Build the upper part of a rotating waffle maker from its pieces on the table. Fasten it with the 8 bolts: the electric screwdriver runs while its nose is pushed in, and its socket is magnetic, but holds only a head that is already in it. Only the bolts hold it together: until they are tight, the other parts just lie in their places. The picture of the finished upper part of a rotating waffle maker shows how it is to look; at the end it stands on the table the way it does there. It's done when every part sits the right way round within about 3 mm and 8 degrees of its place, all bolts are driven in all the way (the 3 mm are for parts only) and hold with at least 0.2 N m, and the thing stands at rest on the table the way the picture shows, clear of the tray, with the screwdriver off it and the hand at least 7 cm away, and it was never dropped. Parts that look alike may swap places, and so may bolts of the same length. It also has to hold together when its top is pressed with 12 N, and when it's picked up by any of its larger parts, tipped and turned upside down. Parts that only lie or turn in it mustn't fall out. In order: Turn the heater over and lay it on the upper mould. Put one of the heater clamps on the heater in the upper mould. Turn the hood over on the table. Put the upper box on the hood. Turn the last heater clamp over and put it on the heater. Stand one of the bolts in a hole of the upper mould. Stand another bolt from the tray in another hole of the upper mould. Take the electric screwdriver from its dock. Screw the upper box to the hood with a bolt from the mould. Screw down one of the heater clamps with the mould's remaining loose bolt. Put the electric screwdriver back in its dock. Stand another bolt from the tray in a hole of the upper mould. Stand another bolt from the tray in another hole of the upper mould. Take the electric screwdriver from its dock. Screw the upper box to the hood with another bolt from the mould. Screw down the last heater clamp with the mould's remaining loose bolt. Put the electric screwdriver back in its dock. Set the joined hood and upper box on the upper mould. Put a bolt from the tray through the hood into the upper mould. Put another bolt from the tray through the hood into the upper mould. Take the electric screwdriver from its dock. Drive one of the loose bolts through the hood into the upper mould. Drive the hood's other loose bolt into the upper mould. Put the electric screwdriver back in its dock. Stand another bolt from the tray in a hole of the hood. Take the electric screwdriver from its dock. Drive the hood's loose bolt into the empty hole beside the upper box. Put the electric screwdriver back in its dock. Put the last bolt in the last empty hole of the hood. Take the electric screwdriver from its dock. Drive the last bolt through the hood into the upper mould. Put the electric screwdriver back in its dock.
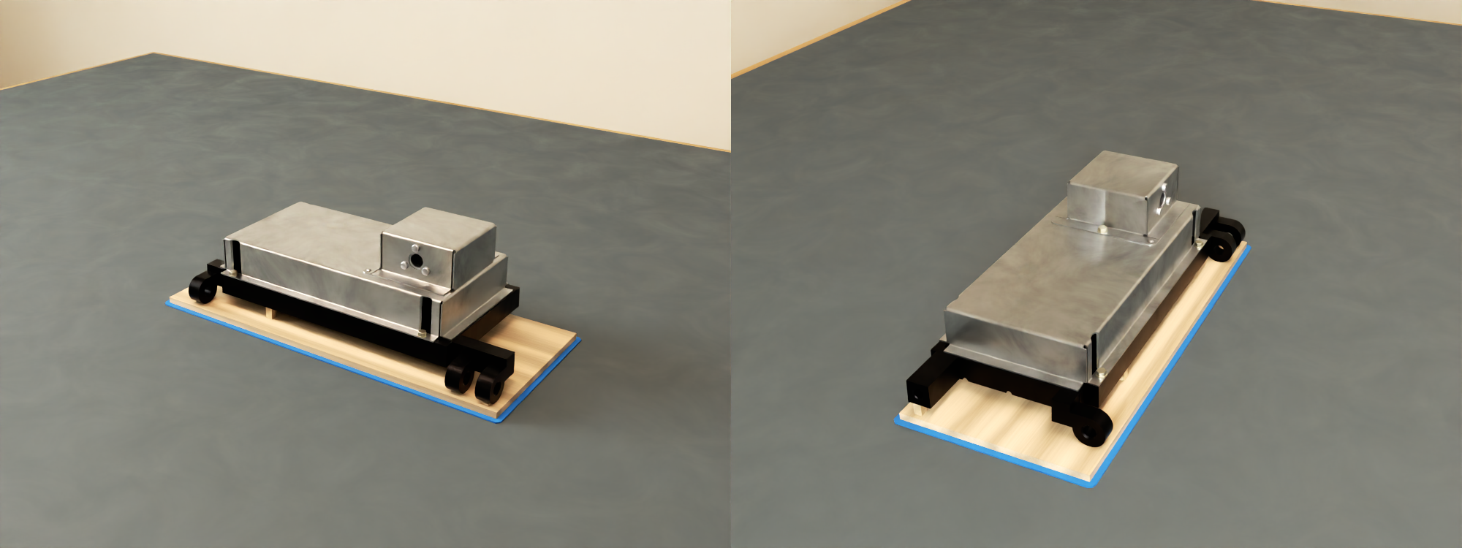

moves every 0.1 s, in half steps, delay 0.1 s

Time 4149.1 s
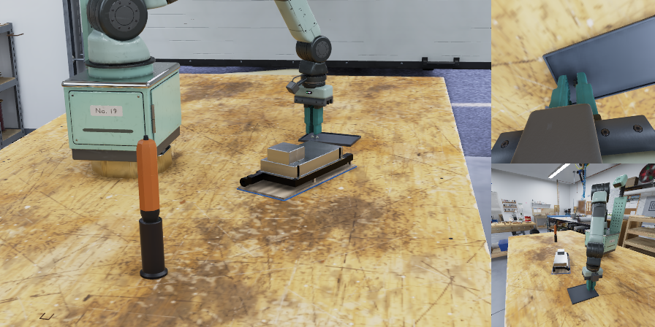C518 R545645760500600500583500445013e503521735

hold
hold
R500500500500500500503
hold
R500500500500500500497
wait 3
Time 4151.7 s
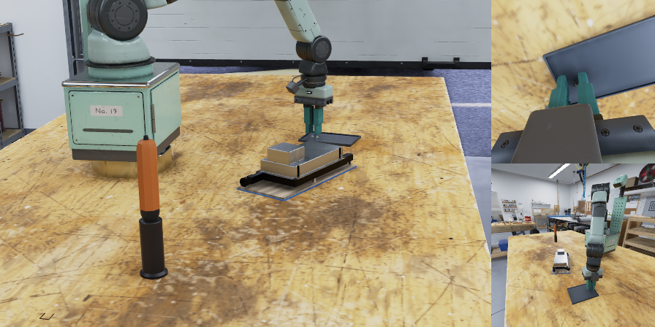C518 R545645760500600500583500445012e503521735

hold
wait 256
R500496500500502500500
R502492501500506500500
R503488500500512500500
R503488500500520500500
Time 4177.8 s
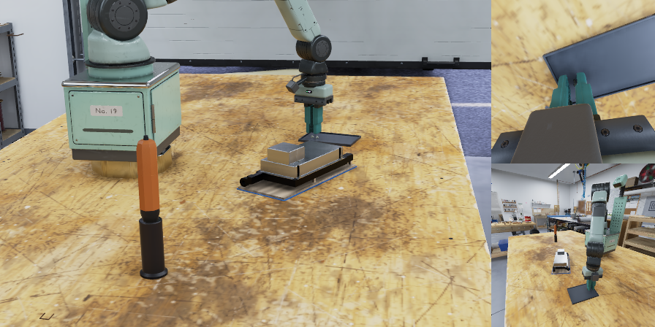C518 R545643760501600500581500441012e503520735

R501490498500528500500
R501494496499534502504
R501496496499536502500
R504496495500536500500
R504496495501538498500
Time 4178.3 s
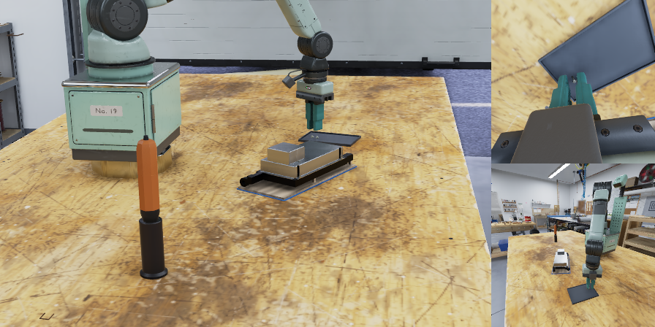C518 R546642760500600500563500422016e501518737

R504498495500536500500
R503498497500538500500
R504498495500538500500
R504496495500538500500
R504498495500536500500
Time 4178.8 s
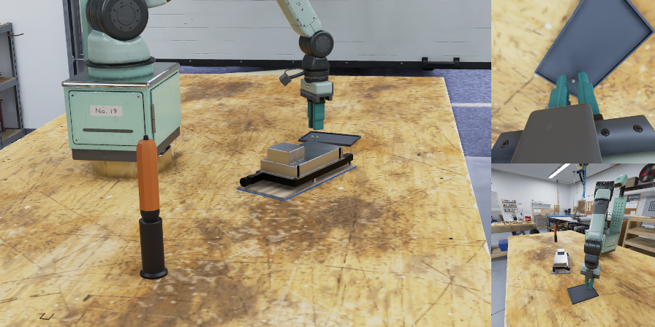C518 R547641758500600500530500404016e500518739

R504498495500536500500
R504498495500538500500
R504498495500538500500
R502500494500536500500
R504500495500536500500
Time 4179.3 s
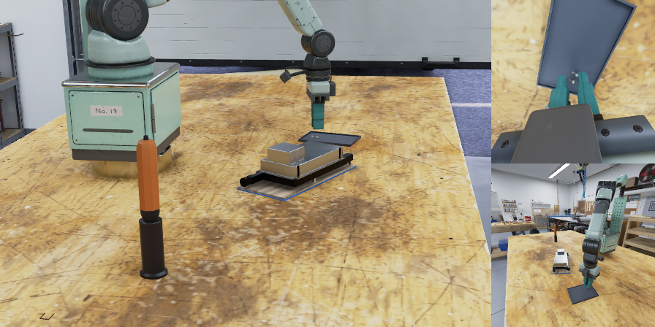C518 R547640757500600500499500400016e499518741

R504500495500536500500
R504500495500538500500
R504502495500538500500
R504502495500538500500
R503504497500534500500
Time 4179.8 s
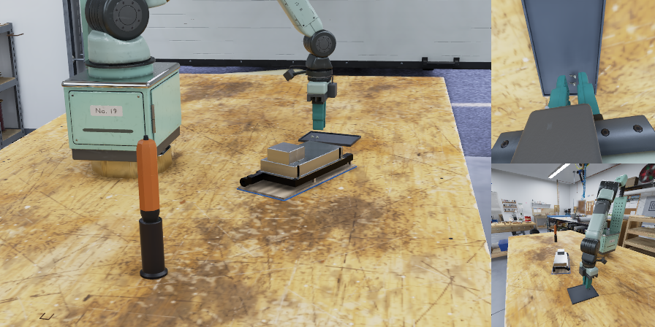C518 R548641756500600500462500407016e498519743

R503508497500528500500
R503514497500524500500
R503516500500514500500
R502516501500508500500
R500510500
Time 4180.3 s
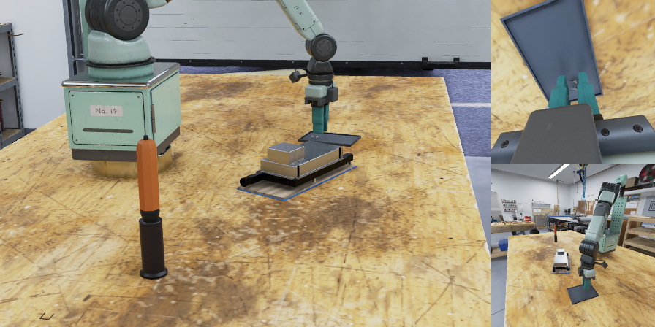C518 R549644755500600500446500416016e498522744

hold
hold
hold
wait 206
R500500500497500500500
R502502501493498502500
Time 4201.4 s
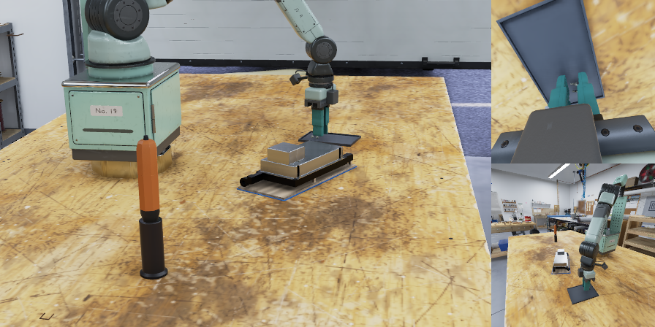C518 R549644755500600499446499416016e498523745

R500504503493498502500
R500508503
R498510499
R501510498
R500508500
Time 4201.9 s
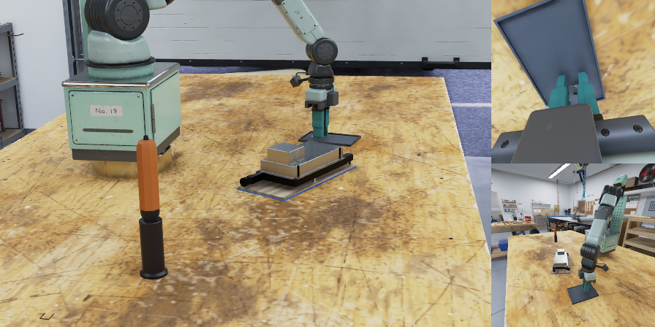C518 R549647756499600496447496415016e498525747

R500508500
R500506500
hold
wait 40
R499502502502500501500
hold
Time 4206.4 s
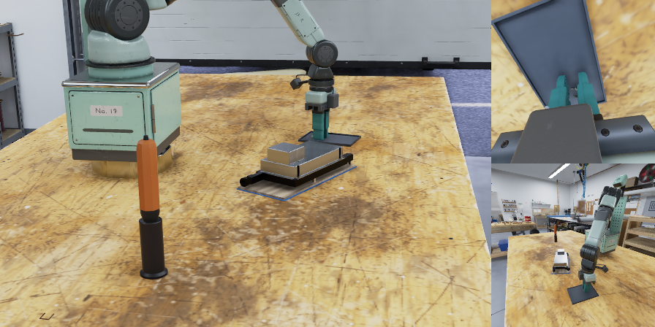C518 R549647756499600497447497415016e499526746

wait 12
R500502500
hold
hold
hold
hold
hold
hold
R500502500500500500497
hold
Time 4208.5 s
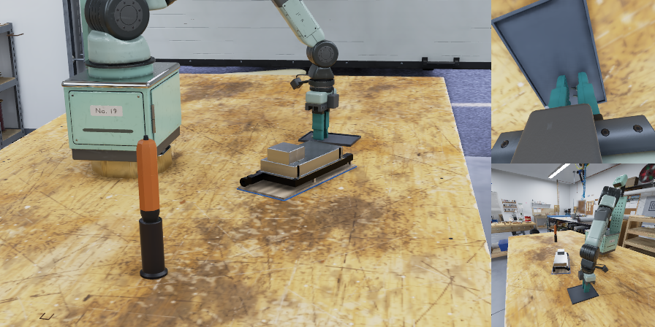C518 R549647756498600497447497415016e499526746

R498502499500500500497
hold
R500502497499500502497
hold
R500502497500500500500
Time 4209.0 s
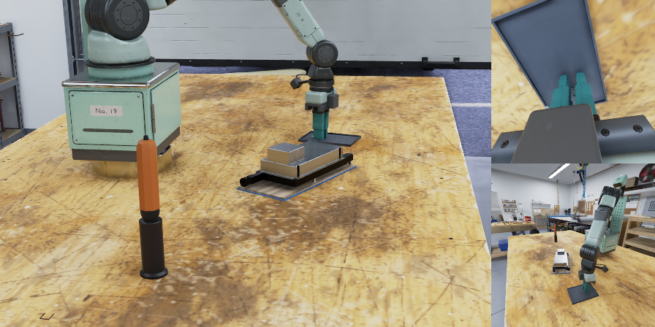C518 R549647756498600497447497415011e499526746

hold
hold
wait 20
R500498500
R501494498
R507490498
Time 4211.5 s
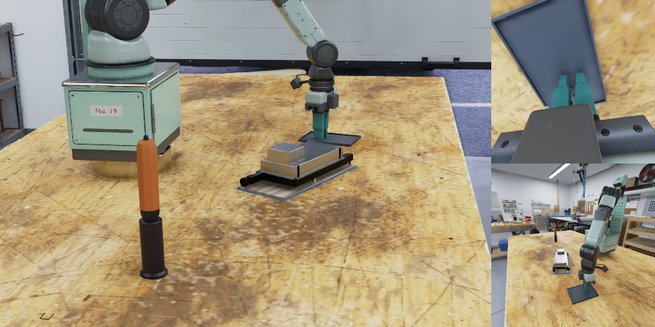C518 R549647756498600498447497415011e499526746

R512486495501498498500
R516490493504498498500
R519496492504498498500
R519502492504498498500
R512506495
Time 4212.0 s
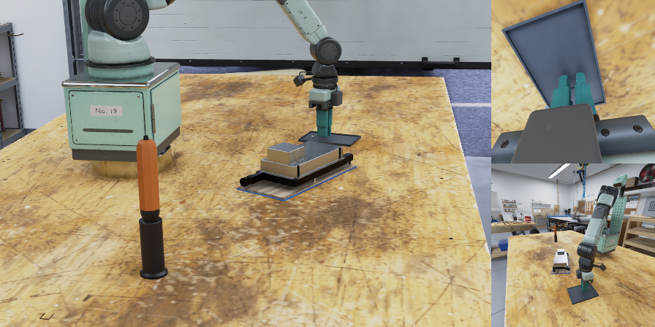C518 R553645754500600500448500414011e501525743

R505506497501500498500
R503502500
hold
hold
hold
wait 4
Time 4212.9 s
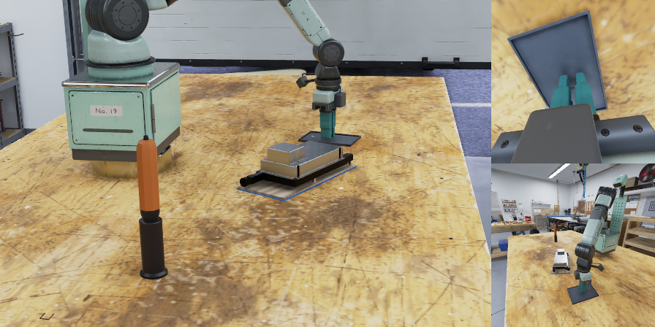C518 R554646754500600501448501414011e501526742

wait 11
R500504500
R500506500
R500506500
R500504500
R500504500
R500504500
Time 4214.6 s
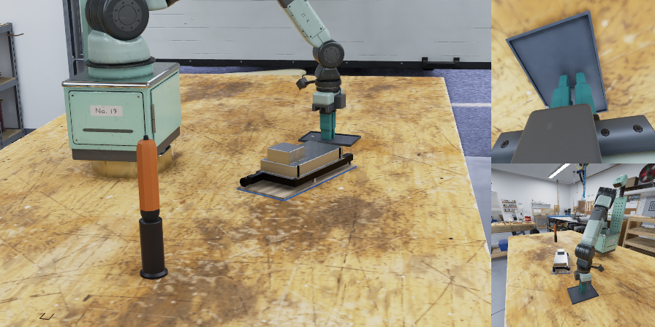C518 R554647754500600501448501414011e501527742

R500506500
R500500500
hold
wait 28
R500500500500500500506
hold
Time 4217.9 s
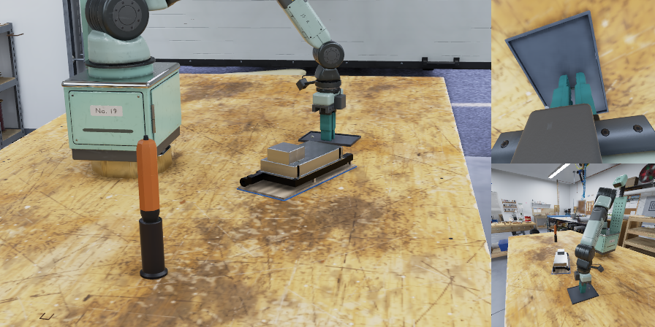C518 R554647754500600501448501414011e502527742

hold
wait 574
R500494500
R497490500503496500500
R497484500505488497500
R498484499508480494500
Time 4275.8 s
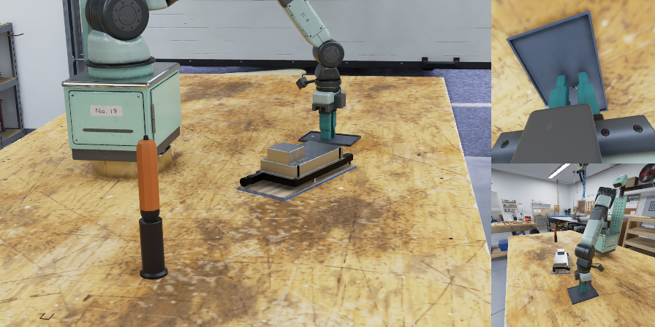C518 R554646754501600502450502413017e502524741

R502484501513474490500
R500488500515470489497
R500488500513466487500
R500488500514466486500
R500488500513468485500
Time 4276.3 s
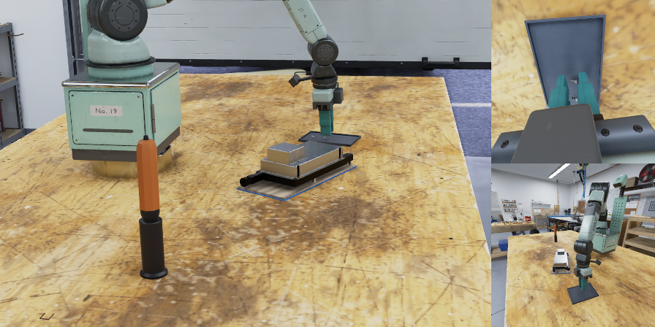C518 R554642754509599514475516404017e505517728

R499488502513468485500
R499490502511468483500
R500490500511468483500
R500488500511468480500
R502488501511470480500
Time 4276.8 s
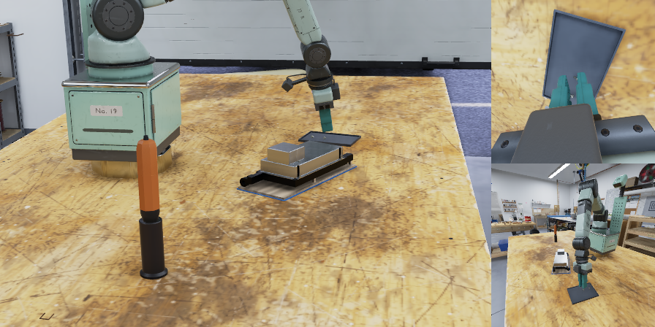C518 R553639754519594529511528405014e508514712

R502490501509470479503
R500490500509470479500
R499490502509470476500
R499492502509470476500
R497492503508470475503
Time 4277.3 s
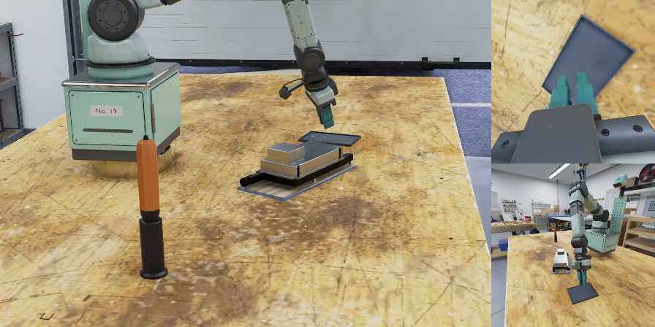C518 R553636754527586543542529414017e511517694

R500490503508472475497
R499490502508474475500
R500488500506474474497
R499490502504474473500
R497490503504474473500
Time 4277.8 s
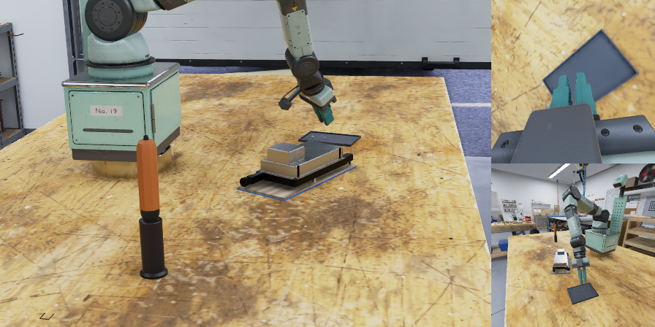C518 R553634755535577554567520429011e511522681

R497492503506474471500
R499494502504476470500
R497496503504480473500
R499498504503484477500
R499500504501490486500
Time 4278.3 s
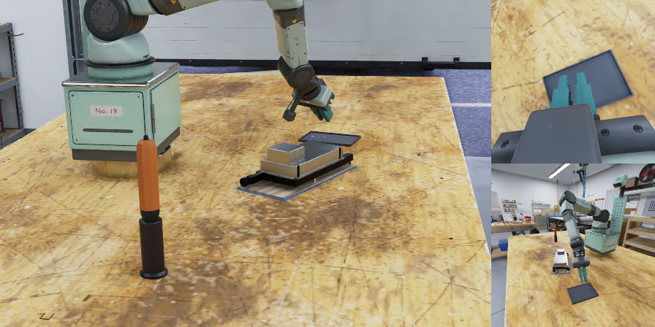C518 R553632755540566564582505443011e511529672

R500502503500494490500
hold
hold
hold
hold
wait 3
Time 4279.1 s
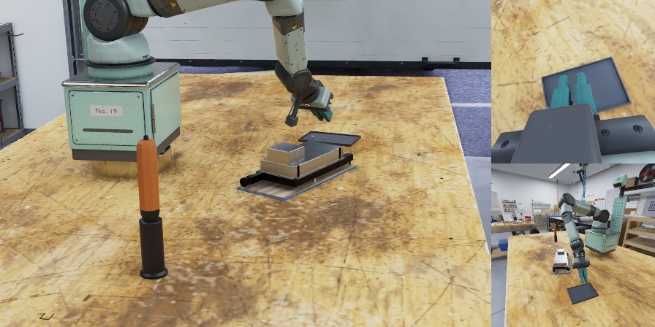C518 R553632756542563565584500446011e512530671

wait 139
R498504499
R498512499500498500500
R498524499499496502500
R500532500499496502500
R500534500
R498536499500498500500
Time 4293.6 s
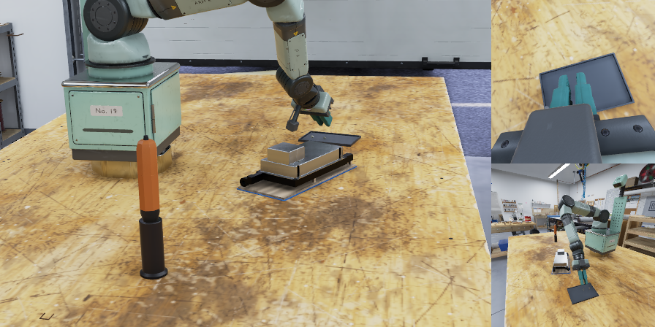C518 R553638756540564566586500448011e513536671

R498526499
R498518499
R500508500
hold
hold
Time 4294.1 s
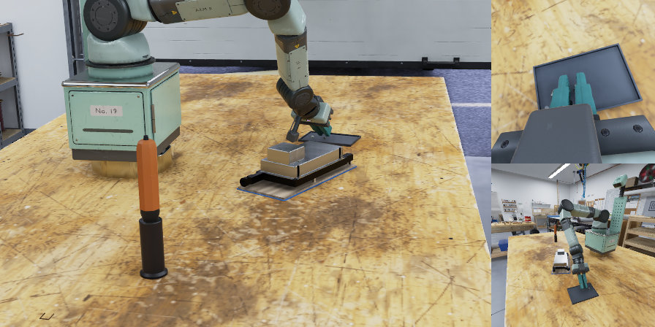C518 R553643756539564566586500449011e513540670

R500500500
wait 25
R502500501500504500500
R502500501500508500500
R502500501500508500500
R500500500500506500500
R500498500500504500500
